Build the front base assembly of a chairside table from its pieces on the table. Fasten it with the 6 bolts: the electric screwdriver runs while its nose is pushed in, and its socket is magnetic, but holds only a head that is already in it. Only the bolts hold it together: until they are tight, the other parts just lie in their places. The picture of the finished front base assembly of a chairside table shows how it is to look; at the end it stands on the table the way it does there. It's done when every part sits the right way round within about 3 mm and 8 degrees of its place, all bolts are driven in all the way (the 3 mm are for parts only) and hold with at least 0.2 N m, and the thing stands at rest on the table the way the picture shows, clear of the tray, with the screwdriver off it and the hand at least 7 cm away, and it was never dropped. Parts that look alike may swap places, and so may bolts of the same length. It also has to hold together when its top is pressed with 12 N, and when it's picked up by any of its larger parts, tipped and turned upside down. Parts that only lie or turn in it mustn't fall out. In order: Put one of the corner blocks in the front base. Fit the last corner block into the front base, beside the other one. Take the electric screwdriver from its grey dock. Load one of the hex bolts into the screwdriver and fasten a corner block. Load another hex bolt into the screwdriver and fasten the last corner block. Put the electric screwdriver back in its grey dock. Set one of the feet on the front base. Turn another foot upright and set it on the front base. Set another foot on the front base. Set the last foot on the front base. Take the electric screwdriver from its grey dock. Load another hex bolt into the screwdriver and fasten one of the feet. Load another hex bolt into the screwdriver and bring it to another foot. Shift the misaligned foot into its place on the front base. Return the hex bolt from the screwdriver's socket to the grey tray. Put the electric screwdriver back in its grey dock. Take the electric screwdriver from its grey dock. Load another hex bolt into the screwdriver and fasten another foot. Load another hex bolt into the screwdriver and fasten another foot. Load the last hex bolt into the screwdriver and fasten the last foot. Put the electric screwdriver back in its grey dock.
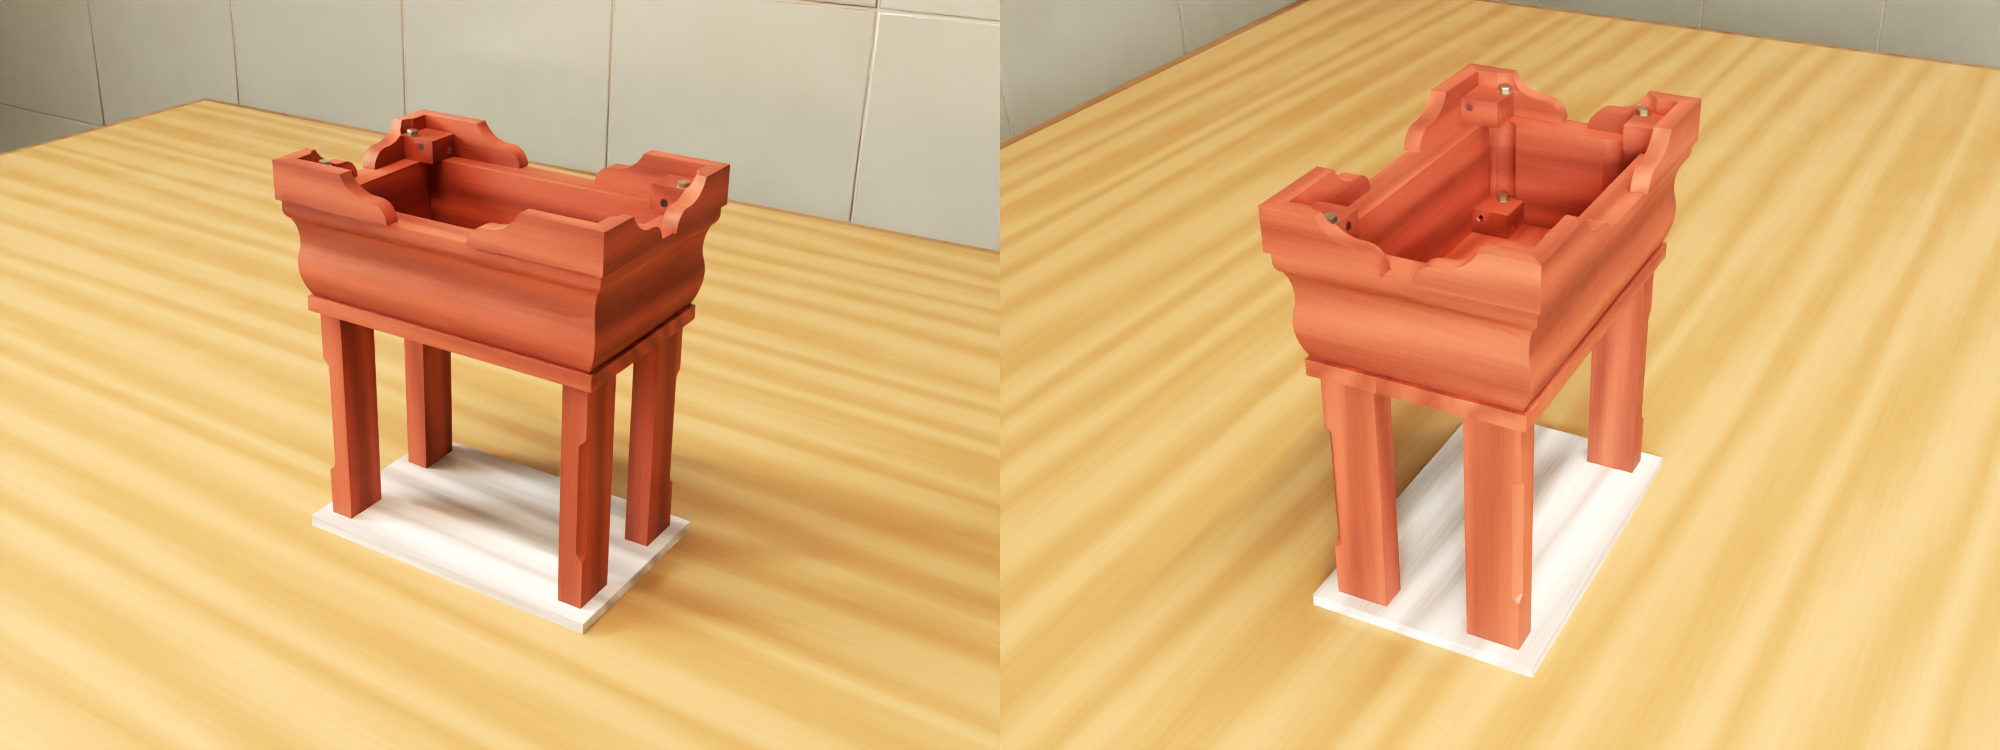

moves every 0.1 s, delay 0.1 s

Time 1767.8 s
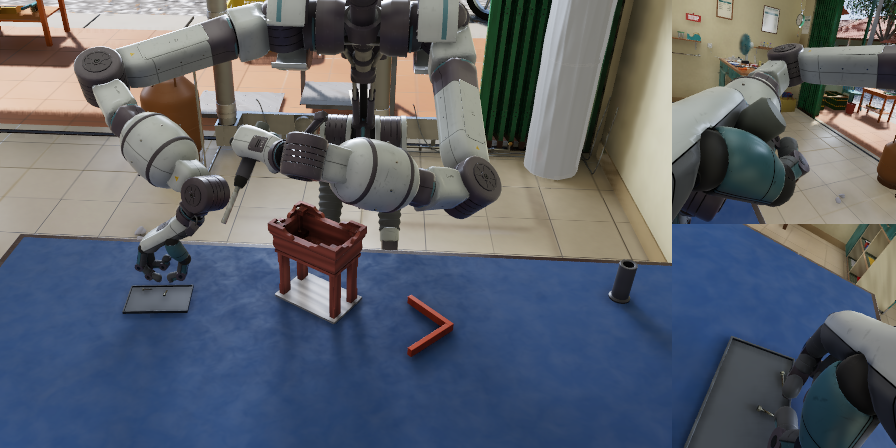C533 R397752574502599490401504516002t524542633i527574635m509554593e355659656 L454679594495567574593530479000t547420625i530448580m508450581e573699590

R500500500
Lm500497495
Lt496492494i501495490
hold
Lm500497495
Lt496492495
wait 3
Lm499497495
hold
hold
Li502495490
hold
Lm500497495
hold
hold
Lm501497494
R500503499
R501510496500500501500
R501515495 Li501495490
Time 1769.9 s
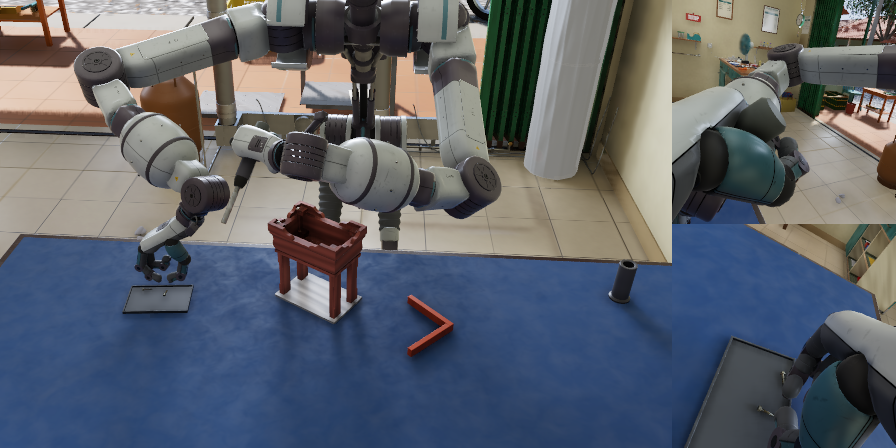C533 R397753574502599489401504516002t524542633i527574635m509554593e356659655 L454679595495567574593530479000t547420626i530448580m508450580e573698590

R501515496500501501500
R500511498499501501500
R500507500 Lm500497495
R500505501
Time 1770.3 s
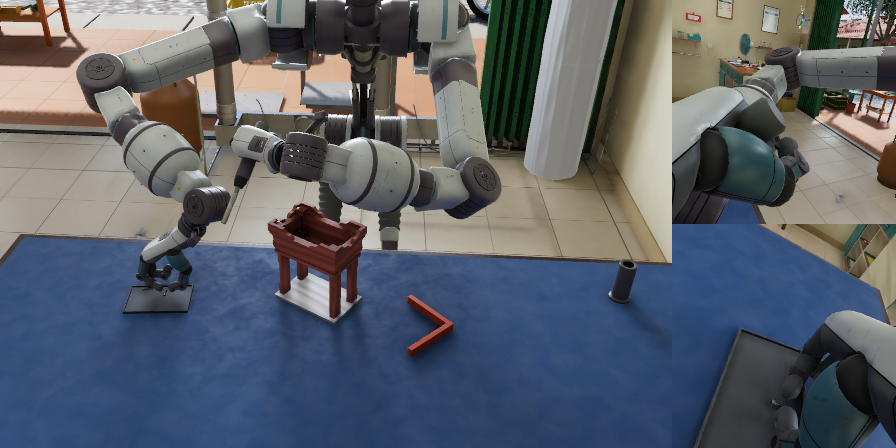C533 R398758572501599489402502517002t524542633i527574635m509554593e357662654 L454679594495567574593530479000t547420626i530448580m508450580e573698590

R500504500
R500505500
R499505500 Lm499497495
R500505500
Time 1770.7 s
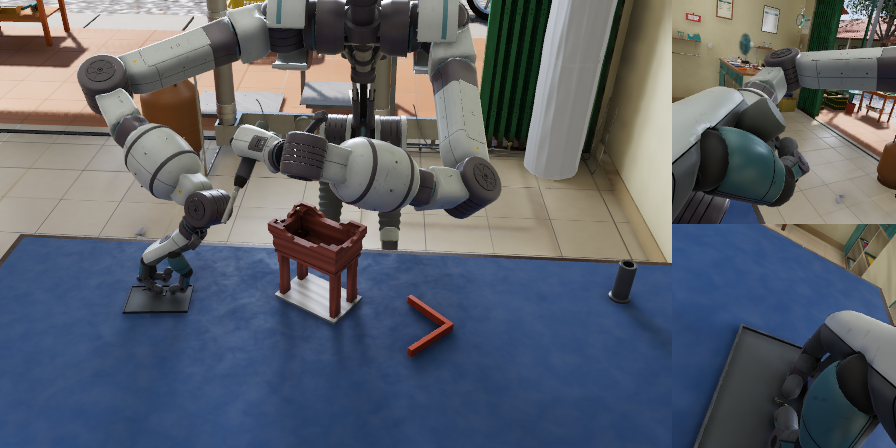C533 R398760572500599489402502517002t524542633i527574635m509554593e357663653 L455679595495567574593530479000t547420626i530448580m508450581e573698590

Rt500502500i500499501
Ri500499500
Rt501505498i501496498m500500497
Rt501508497i501493497m500499496
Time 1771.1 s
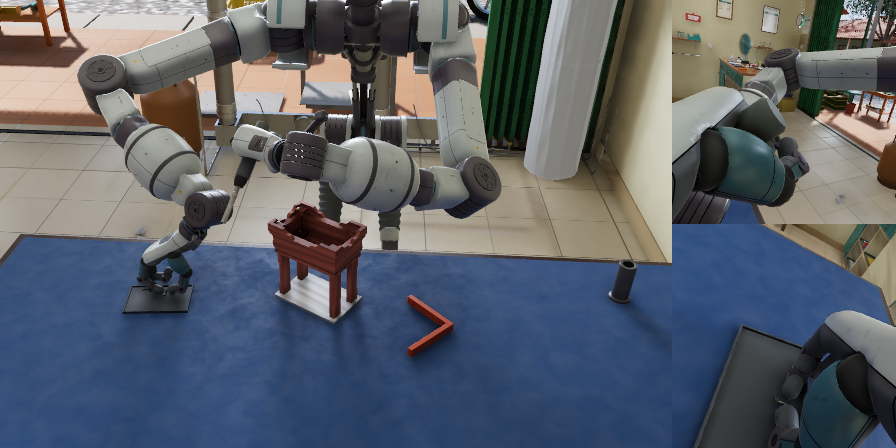C533 R398760572500599489402502517000t525544632i527573634m509554592e357663653 L455679595495567574593530479000t547420626i530448580m507450581e573699590

Ri501493498
Rt500505498m500500496 Lm500497495
Rt500504499i500496500m500500496
R500502500t500505499m500500496
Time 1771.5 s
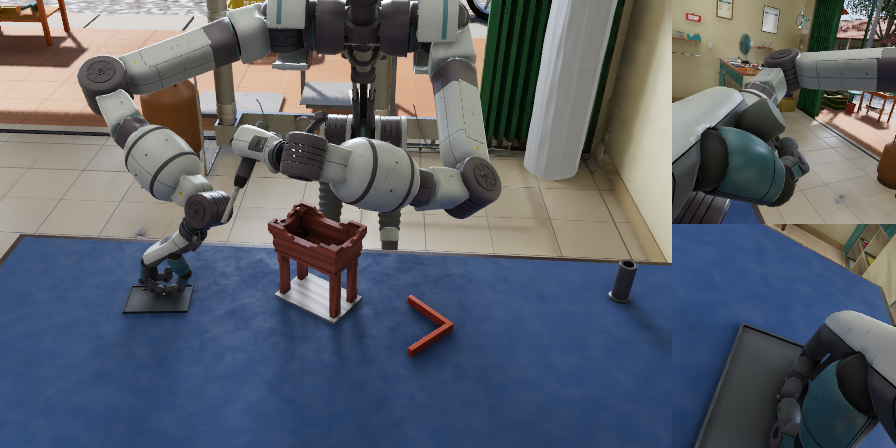C533 R398760572500599489402502517000t525550630i528567632m509554586e357663653 L455679595495567574593530479000t547420626i530448580m507450581e573699590

Ri501495499m500500496 Lm501497494
Rt500506498m500500496
Ri501494498m500500496
Rm500501497
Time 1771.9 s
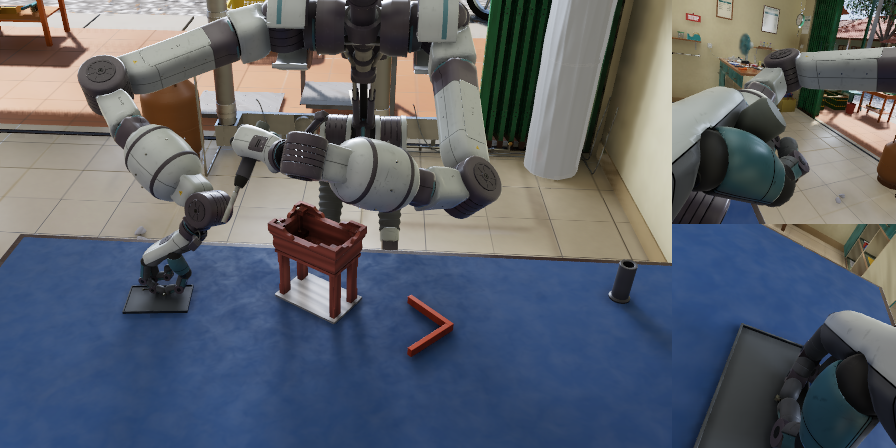C533 R398760572500599489402502517000t525550631i528567633m509554581e357663653 L455679595495567574593530479000t547420626i530448580m508450580e573699590

Rt501506498
R500501500m500502498e500496498
R500498500 Lm500497495
R500496500t500507497i501493497
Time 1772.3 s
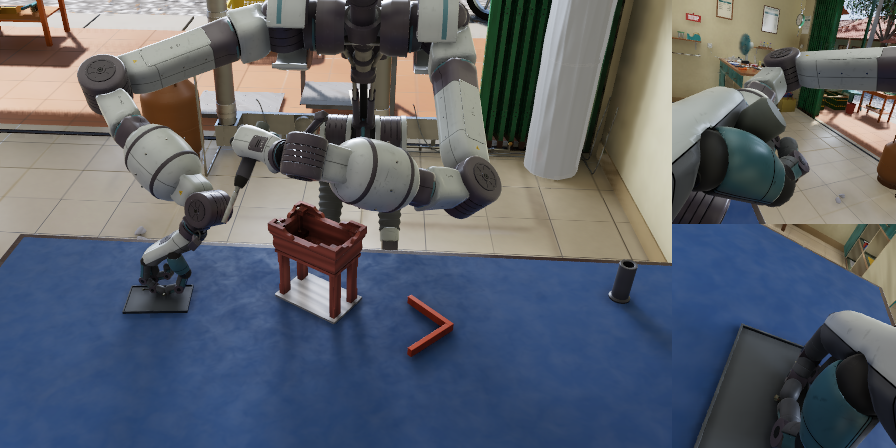C533 R398760572500599489402502517000t525550632i528567634m509556579e357662653 L455679594495567574593530479000t547420626i530448580m508450581e573699590

R500493501
R500490500
R500488500t501508497i502492496
R500488500 Lm499497495
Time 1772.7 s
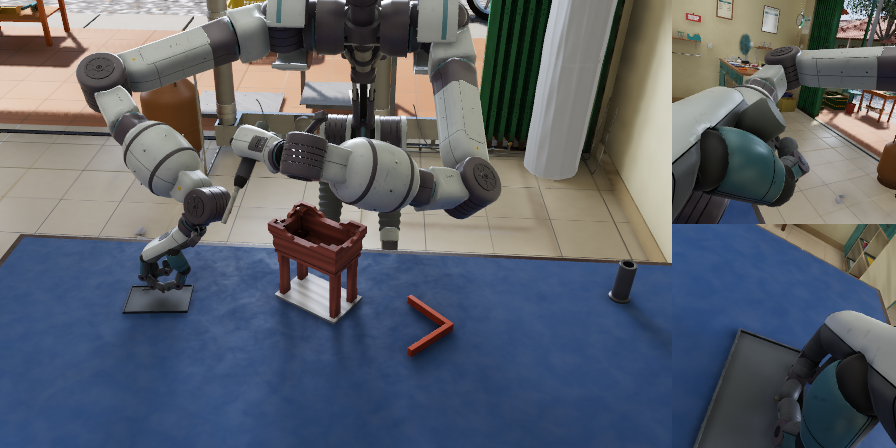C533 R398756572501599489402502517000t525551632i528567634m509556578e357661654 L454679595495567574593530479000t547420626i530448580m508450581e573699590

R500488500
R500492500t501506497i501493496 Lt497491494
Rt500503499i500495498m500499502
Rt500501499i499497498m500499504
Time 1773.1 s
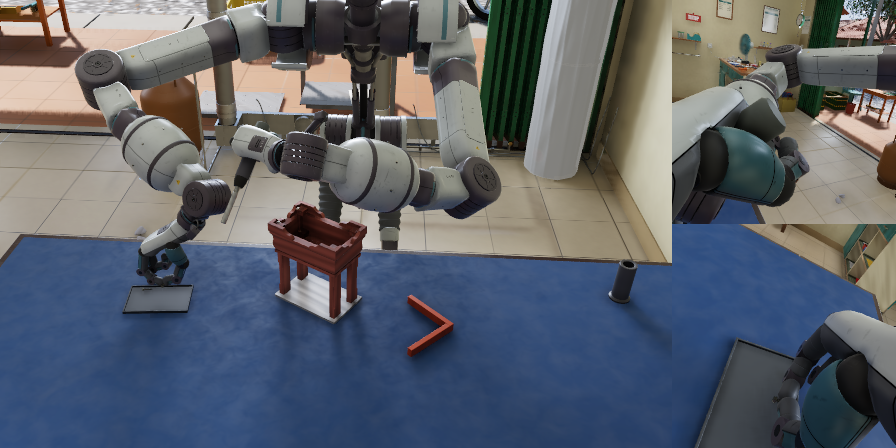C533 R397753572500599489402502517000t525551632i529567635m509556579e356659655 L454679594495567574593530479000t548420626i530448580m507450581e573699590

Rm500499505 Lt496491494
Rm500499505 Lm500497495
hold
Rm500500502
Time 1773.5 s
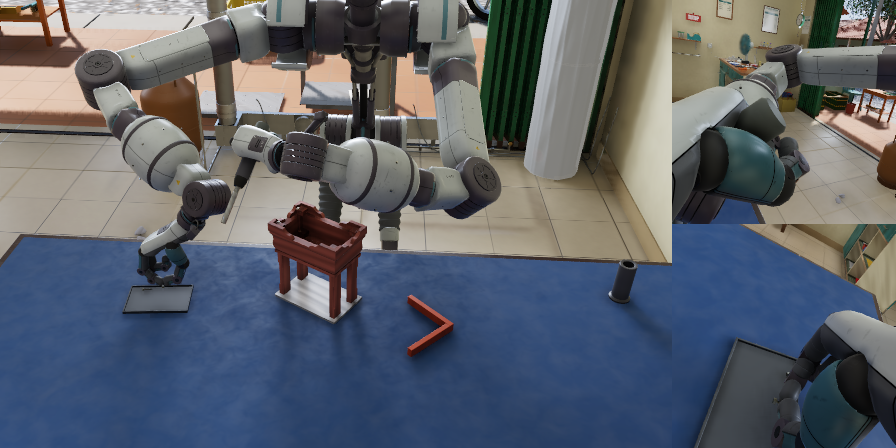C533 R397753572500599489402502517000t524550632i528566635m509554585e356660654 L454679594495567574593530479000t548420626i530448580m507450581e573699590

hold
Rm500500501
Lm501497495
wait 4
Li500495490
Lm500497494
hold
hold
Li501495490
R501498500501499499500 Lm500497495
R503491497503498497500 Lt496491493
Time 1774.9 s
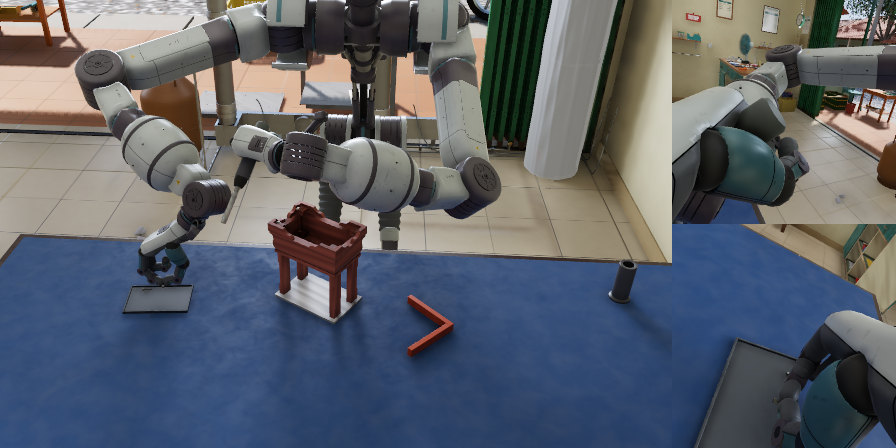C533 R398753572501599489402502517000t524550632i528566635m509554586e356659655 L454679594495567574593530479000t548420626i530448580m508450580e573699590

R504484495505496495500
R506483493507494494500
R507486493508492492500 Li501495490
R507488492508492491500
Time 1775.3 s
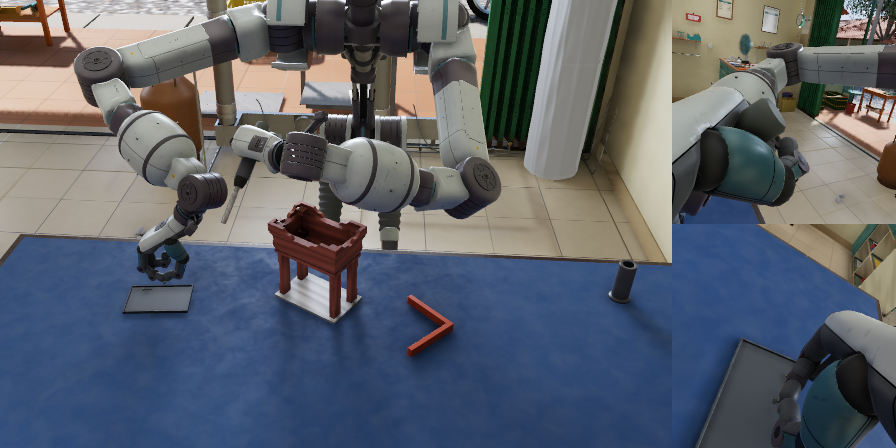C533 R400747570508600497401508511000t524550632i528566635m509554586e356657654 L454679595495567574593530479000t547420626i530448580m508450581e573699590

R506489493508492491500t501503499i501497498e500491497 Lm499497495
R505490493508492491500i501496498
R505492493508491491500t501504499m500501499
R505492493507491491500i501495497m500501498 Li502495490
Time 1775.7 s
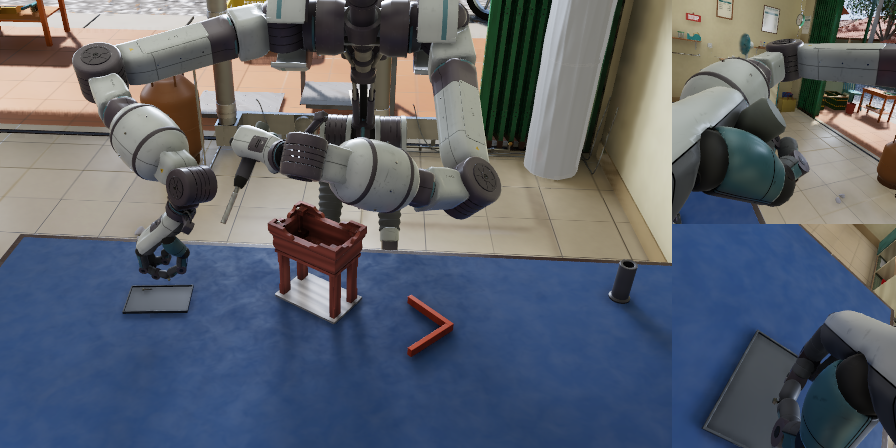C533 R403743568520597510402520501000t525551633i528566635m509554586e356654653 L454679594495567574593530479000t547420626i530448580m507450580e573699590

R506492494507491491500 Lm500497495
R505492494507491490500t501504498
R505493494506491490500m500500499
R504493493506491489500
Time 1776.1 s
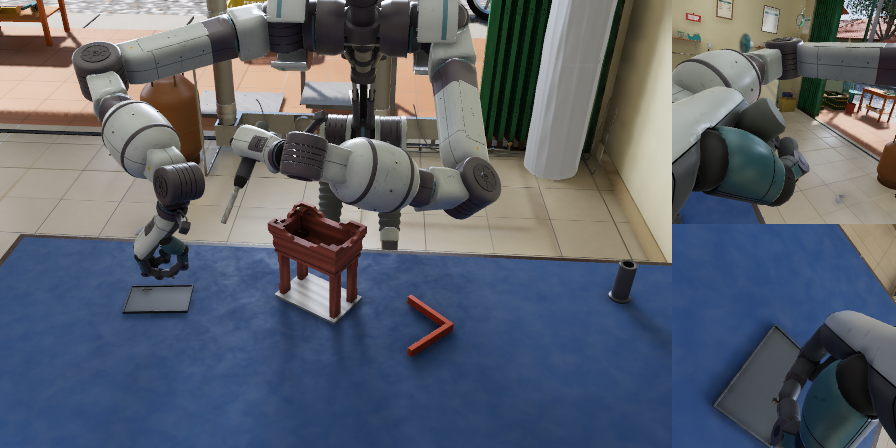C533 R405740566531592523406534491000t525551633i528566635m509555584e356653652 L454679594495567574593530479000t548420626i530448580m507450581e573699590

R504492493506490489500 Lm500497495
R504493494506490489500 Lt496492493
R505493495505490489500
R505493494505490488500 Lm501497495
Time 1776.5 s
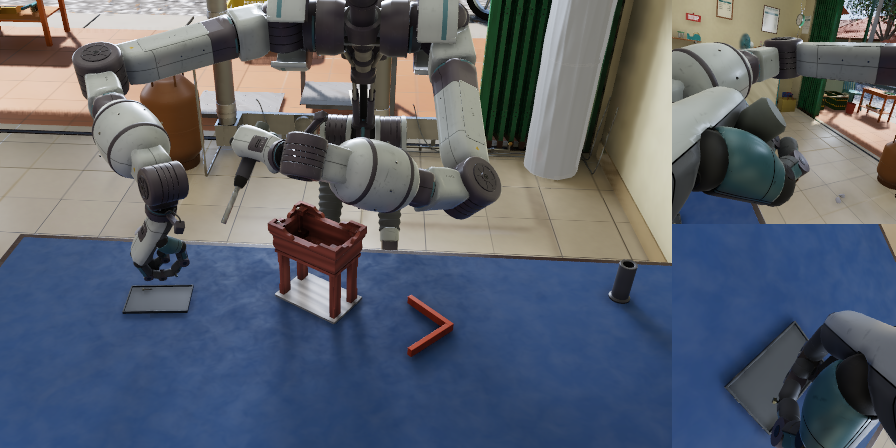C533 R408737564540585535414548482000t525551633i528566635m509555583e357653650 L454679594495567574593530479000t548420625i530448580m507450581e573699590

R506493494504489488500 Lt496492494
R506494494504489488500e504498494 Li501495490
R506494494504489487500
R506493493504488486500
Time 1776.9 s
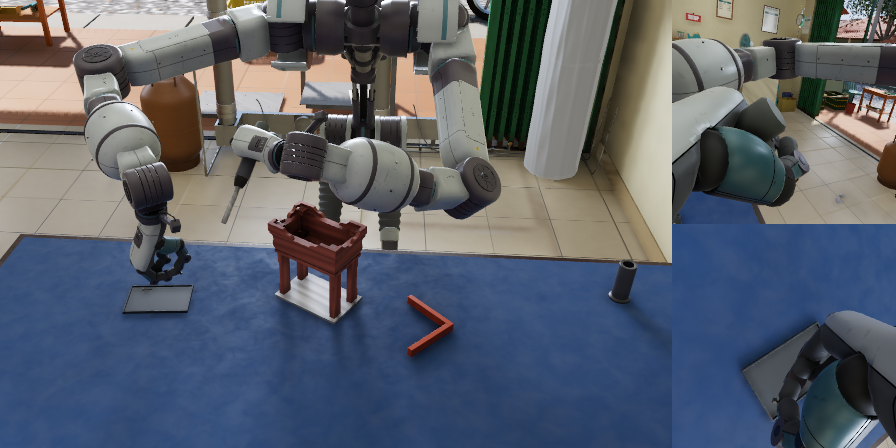C533 R410734562547575547427563473000t525551633i528566635m509555583e359653647 L454679594495567574593530479000t548420625i530448580m508450581e573698590

R506496494503488486500 Lm500497494
R506494494502488486500
R506493494502488485500 Lt496492495
R507493494502488484500 Lm499497494
